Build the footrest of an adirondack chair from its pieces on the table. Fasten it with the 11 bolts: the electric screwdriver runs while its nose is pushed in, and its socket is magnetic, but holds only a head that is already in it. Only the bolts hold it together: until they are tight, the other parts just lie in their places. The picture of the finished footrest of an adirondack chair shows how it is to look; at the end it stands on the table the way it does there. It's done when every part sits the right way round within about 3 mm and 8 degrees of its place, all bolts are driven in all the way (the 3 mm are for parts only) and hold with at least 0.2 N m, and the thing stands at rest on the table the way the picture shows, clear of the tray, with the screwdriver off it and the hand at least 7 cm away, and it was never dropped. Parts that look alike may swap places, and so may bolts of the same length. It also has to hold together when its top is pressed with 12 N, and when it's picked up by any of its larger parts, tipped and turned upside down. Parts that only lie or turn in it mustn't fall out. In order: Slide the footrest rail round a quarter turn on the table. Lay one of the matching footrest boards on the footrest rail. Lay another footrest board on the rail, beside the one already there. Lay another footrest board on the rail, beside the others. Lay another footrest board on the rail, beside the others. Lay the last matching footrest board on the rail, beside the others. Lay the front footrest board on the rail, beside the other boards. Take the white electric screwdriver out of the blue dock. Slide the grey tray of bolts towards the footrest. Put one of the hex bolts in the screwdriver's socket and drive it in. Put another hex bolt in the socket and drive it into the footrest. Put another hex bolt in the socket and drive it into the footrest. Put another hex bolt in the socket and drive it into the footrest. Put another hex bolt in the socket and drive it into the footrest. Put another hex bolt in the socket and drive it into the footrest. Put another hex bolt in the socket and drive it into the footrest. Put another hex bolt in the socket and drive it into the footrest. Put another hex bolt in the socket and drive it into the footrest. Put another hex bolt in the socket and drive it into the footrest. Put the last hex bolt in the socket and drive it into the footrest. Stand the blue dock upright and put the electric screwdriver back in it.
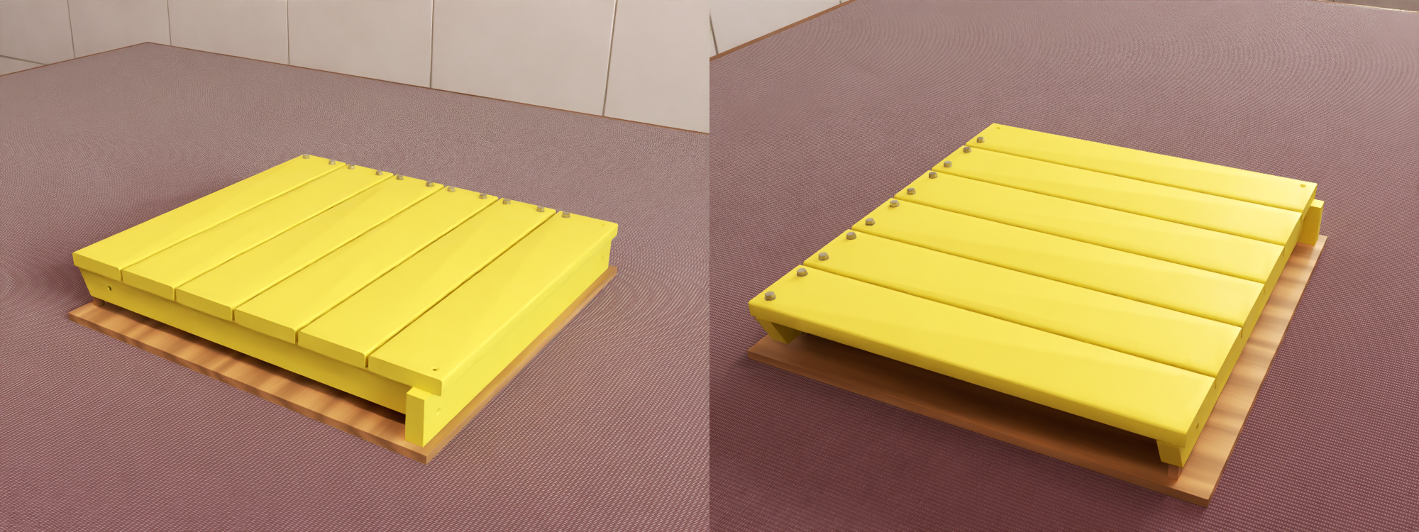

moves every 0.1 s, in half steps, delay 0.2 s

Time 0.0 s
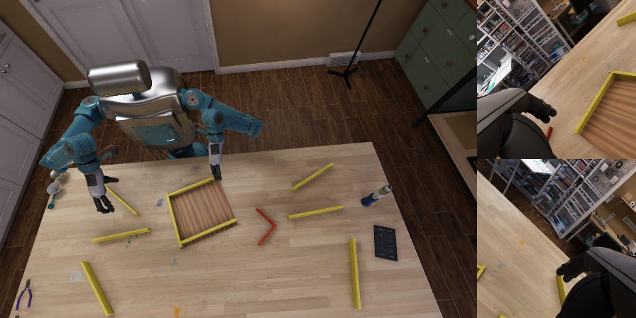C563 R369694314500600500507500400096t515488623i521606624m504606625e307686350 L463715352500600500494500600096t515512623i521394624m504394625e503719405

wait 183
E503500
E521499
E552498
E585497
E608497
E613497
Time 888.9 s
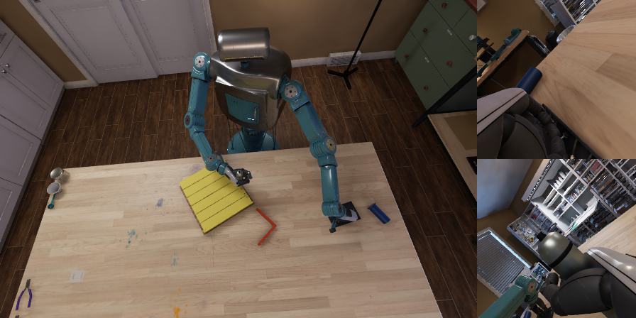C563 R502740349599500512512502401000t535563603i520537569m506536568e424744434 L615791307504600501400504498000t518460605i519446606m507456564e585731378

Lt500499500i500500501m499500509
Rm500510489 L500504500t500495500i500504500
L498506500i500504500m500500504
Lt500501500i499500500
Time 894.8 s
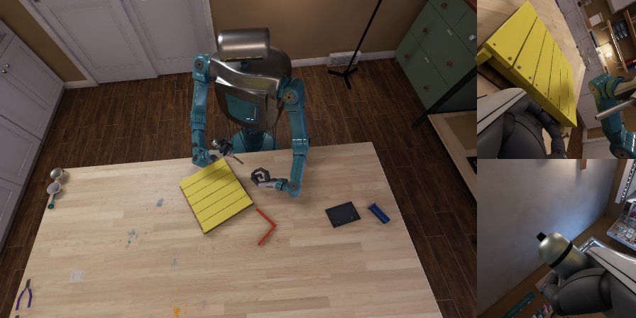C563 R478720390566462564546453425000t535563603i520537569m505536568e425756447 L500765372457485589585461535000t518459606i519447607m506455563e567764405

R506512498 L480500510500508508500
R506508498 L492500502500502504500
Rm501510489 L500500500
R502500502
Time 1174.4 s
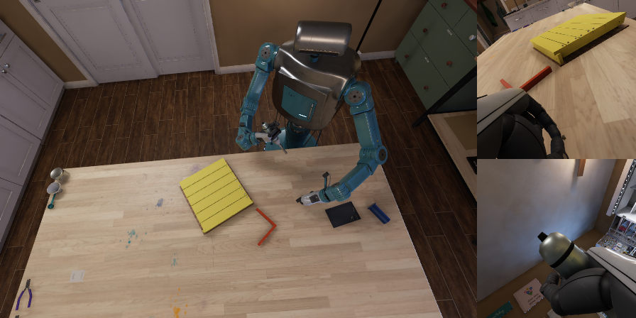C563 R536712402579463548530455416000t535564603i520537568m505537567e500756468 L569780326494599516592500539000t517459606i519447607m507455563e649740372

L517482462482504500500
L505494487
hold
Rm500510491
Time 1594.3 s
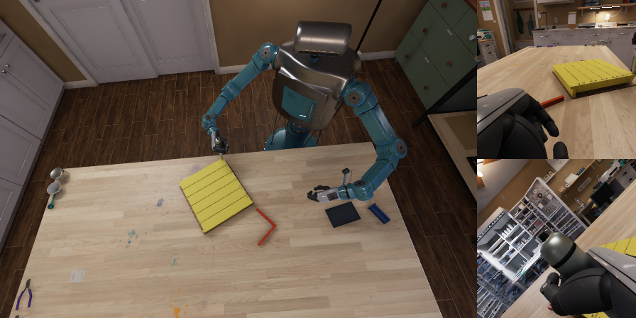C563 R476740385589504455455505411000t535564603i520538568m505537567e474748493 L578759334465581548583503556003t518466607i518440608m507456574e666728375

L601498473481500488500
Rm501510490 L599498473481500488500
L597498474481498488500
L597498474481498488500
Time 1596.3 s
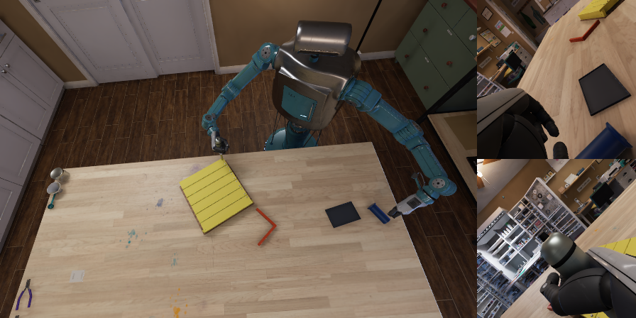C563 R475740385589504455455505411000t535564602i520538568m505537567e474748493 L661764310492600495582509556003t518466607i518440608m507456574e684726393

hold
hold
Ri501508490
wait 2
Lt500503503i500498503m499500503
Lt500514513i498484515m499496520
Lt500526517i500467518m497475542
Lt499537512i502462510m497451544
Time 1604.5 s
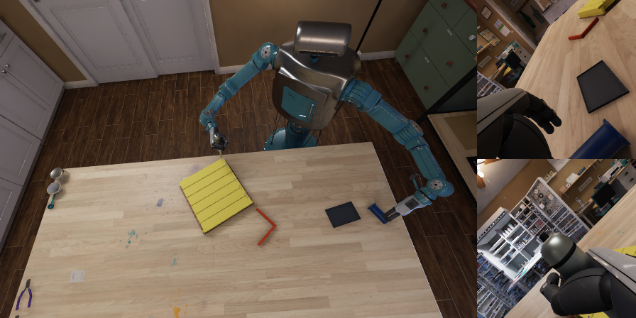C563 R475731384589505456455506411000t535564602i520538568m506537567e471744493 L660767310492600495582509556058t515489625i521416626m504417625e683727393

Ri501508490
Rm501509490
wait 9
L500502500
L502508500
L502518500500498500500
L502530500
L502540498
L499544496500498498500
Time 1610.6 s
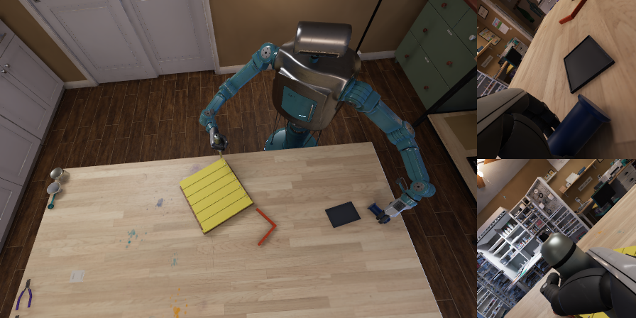C563 R476731384589505456455506411000t535564602i520538568m505537567e471744493 L660783310502598482582509557034t515478624i520428626m503429625e682735400

L490484512483502487500t503476492i500518495m501506499
R500500498500500502500 L490492510483502489500t503486496i500511497
L490494512483500489500t502498500i501502500m500500501
L492494512485500489500t500508503i501495502m500498501
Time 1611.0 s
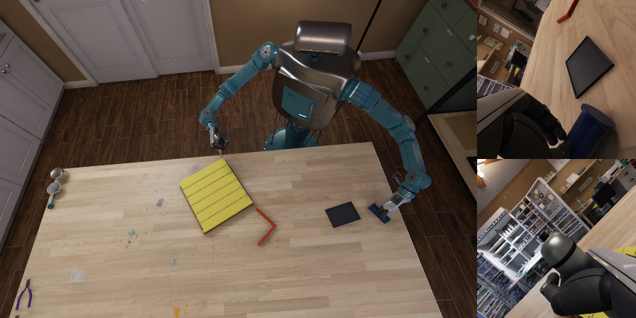C563 R475731384589505456455506411000t535564602i520538568m506537567e471744493 L658777312510595469583509555000t516457619i520445622m504439623e685735408

Ri501508490m499509490 L492492512485500489500t499508503i500497502m500500501
L502500498502500502500t499504502i500500501m500502501
L505504495508500507500t500499501
Lt500496500i500504500m500503500
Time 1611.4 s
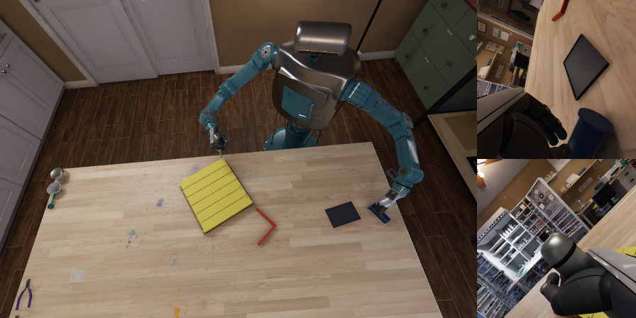C563 R475730384589505456455506411000t535564602i520538568m505537567e471744493 L657776313515592463583508555008t516464622i521442624m504439624e685736411

Rm500509490 Lt501494499i500504499m500503499
Lt501494498i500505499m500504499
Lt501494498i500505499m500504499
Rm501509490 Lt500501500i500501500m500501500
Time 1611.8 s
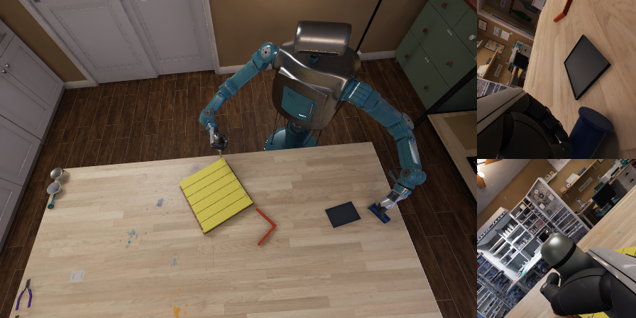C563 R475730384589505455455506411000t535564602i520538568m505537567e471744493 L658776313513593465583509555000t516458621i521446623m504444623e685736410

Ri501507490 Lt499504502i500498501m500498501
Lm500498501
hold
Lt500501500
hold
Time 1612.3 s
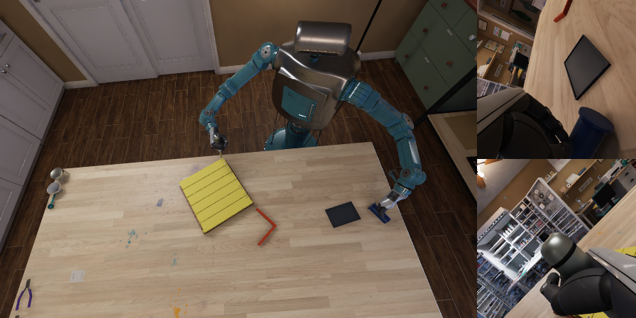C563 R475730384589505456455506411000t535564602i520538568m506537567e471744493 L658777313513593465583509555003t515462623i521444624m504443624e685736410

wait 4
Lt500498500i500502500m500501500
Lt500497499i500503499m500502500
Lt500499500i500502499m500501500
hold
Ri500507490
hold
Rm500509490
hold
hold
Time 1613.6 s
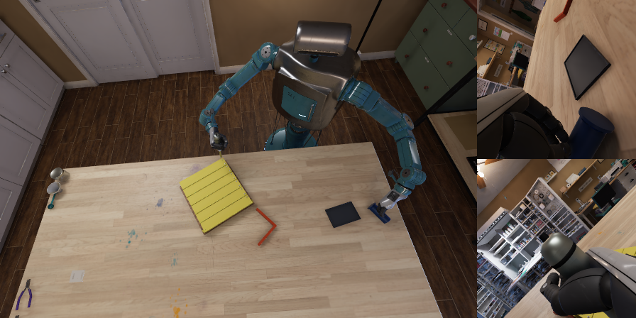C563 R475730384589505456455506411000t535564602i519538568m505537567e471744493 L658776313513593465583509555001t515461623i521445624m504444624e685736410

hold
hold
Ri501507489 Li500501500
hold
Ri502507490
hold
hold
hold
hold
hold
hold
hold
hold
hold
hold
Ri501508490
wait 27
Ri500508490
hold
Ri501508490
hold
Rm500509490
hold
hold
hold
hold
hold
hold
hold
hold
hold
hold
hold
hold
Ri502508490
hold
hold
hold
hold
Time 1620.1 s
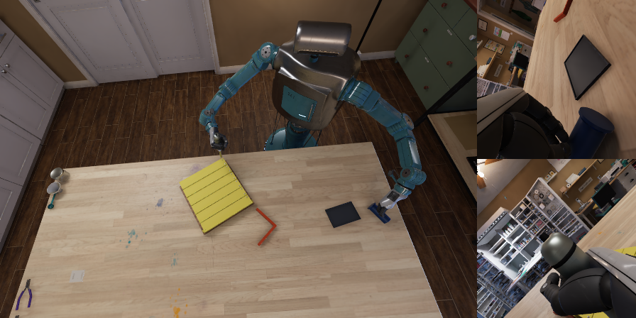C563 R475730384589505456455506411000t535564602i520538568m505537567e471744493 L658776313513593465583509555001t515461623i521445624m504444624e685736410

hold
hold
hold
hold
Ri501508490
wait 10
Lt500503501i500497501m500497501
L500500500t500514502i500487502m500487502
L500498500t500524502i500478501m500477501
L500494500t500524501i500480500m500483500
L502492500i500485499m500487499
L502492498504500501500
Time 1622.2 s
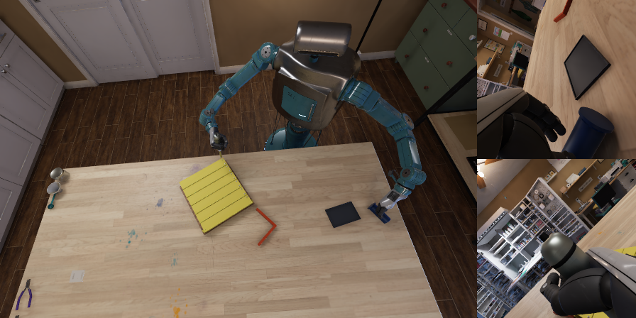C563 R475730384589505456455506411000t535564602i520538568m505537567e471744493 L658776313513593465583509555042t515482625i521426626m504424626e685736410

Ri501508490 L503494495509498504500m500496500
L506496491516496507500
L508500488522496510500
L511502485527496511500
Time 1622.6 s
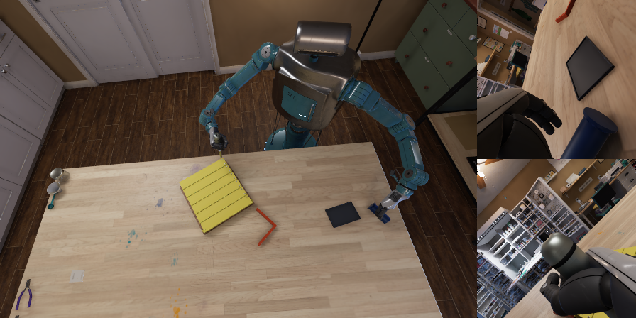C563 R475730384589505456455506411000t535564602i520538568m505537567e471744493 L658775312511595471582507556056t515489625i521418625m504418625e686734407

L511504485529496512500
L511506485529496512500
L508510488522496510500
L506516491516498507500
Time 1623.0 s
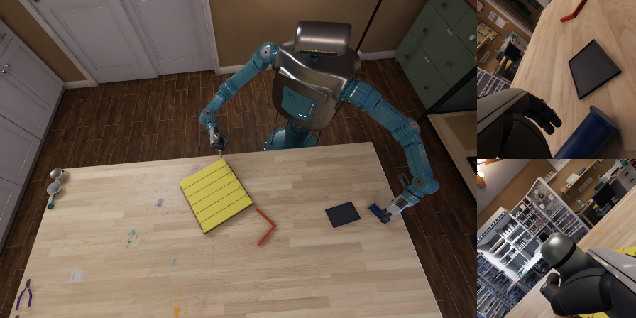C563 R475730384589505455455506411000t535564602i520538568m505537567e471744493 L660776310503600491580503560056t515489625i521418625m504418625e684728397

L505522495509498504500
L504528497
Rm501509490 L500528500
L498524500
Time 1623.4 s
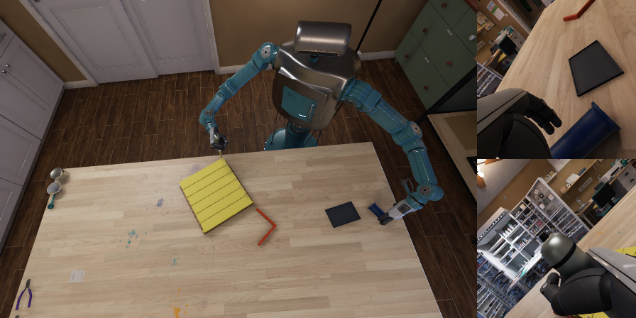C563 R475730384589505456455506411000t535564602i520538568m505537567e471744493 L661780309500600499579501561056t515489625i521418625m504418625e682728392

L500518500
L502512500
L500506500
Rm500509490 L500502500
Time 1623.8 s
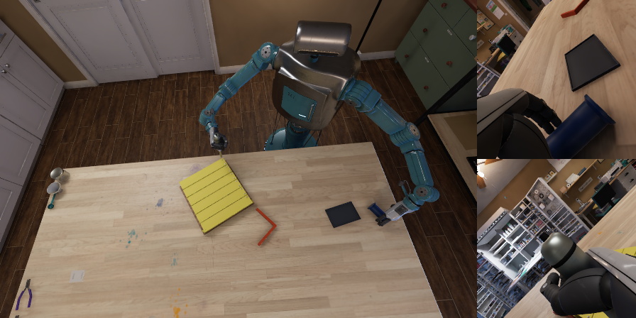C563 R475730384589505456455506411000t535564602i520538568m506537567e471744493 L661785309500600499579501561056t515489625i521418625m504418625e681729392

hold
hold
L500500500
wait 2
Rm500509490
hold
L500502500
L500506500502500500500
L500508502
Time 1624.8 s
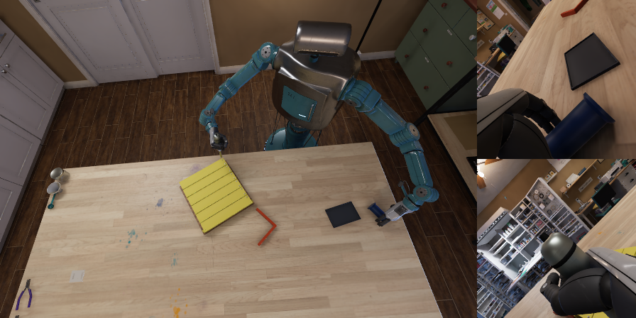C563 R475730384589505456455506411000t535564602i520538568m506537567e471744493 L661785309500600499579501561056t515489625i521418625m504418625e681729392

L500508502
L500510502
L500510500
L500500500
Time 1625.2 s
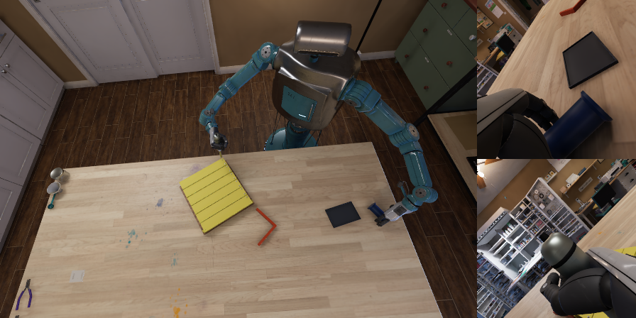C563 R475730384589505456455506411000t535564602i520538568m506537567e471744493 L661787309500600500579500561056t515489625i521418625m504418625e680730391

hold
hold
hold
hold
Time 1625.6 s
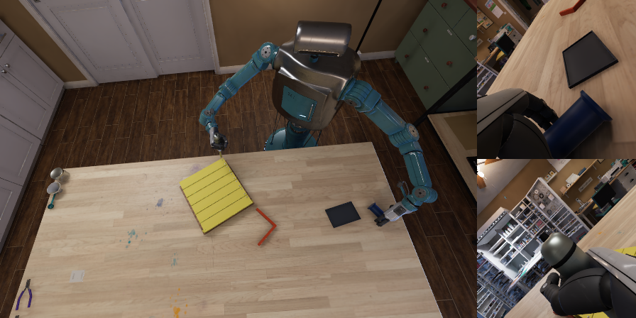C563 R475730384589505456455506411000t535564602i520538568m505537567e471744493 L661787309500600500579500561056t515489625i521418625m504418625e680730391

Rm499509490 Lm500499500
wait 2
Rm500509490
Lm499499500
Lt500495500i500505500m500505500
L502498500
Rm501509490 Lt500495500i500505500m500505500
Lt500496500m500501500
Lt501486498i500509499m500504499
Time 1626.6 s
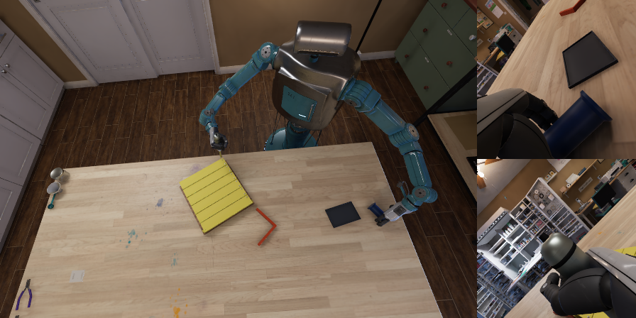C563 R475730384589505456455506411000t535564602i520538568m505537567e471744493 L661786309500600500579500561048t515485625i521422625m504422625e680730391

Lt501477495i500515497m500508498
Li500513498m500508499
Lm500506499
Lt501484495i499512497m500505499
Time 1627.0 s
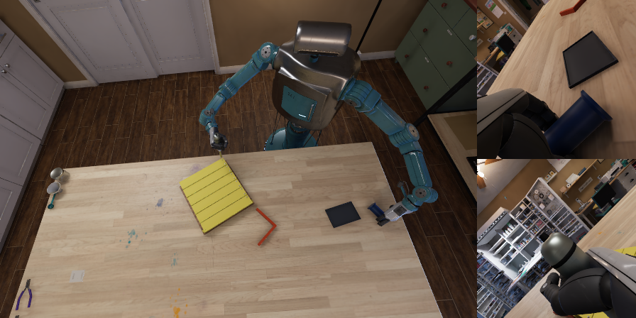C563 R475730384589505456455506411000t535564602i520538568m506537567e471744493 L661787309500600500579500561030t516474623i521429624m504428624e680730391

Lt501482495i499514497m500506499
Lt502479494i499516496m500508498
Lt502478493i500517496m500509498
Lt502477493
hold
hold
Rm500509490
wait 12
Lm501508498
hold
hold
hold
hold
hold
hold
hold
hold
hold
hold
Lt502477493
hold
hold
hold
Lm500508497
hold
hold
hold
hold
hold
hold
hold
hold
Lt503477493
Li498516495
hold
Rm499509490
hold
hold
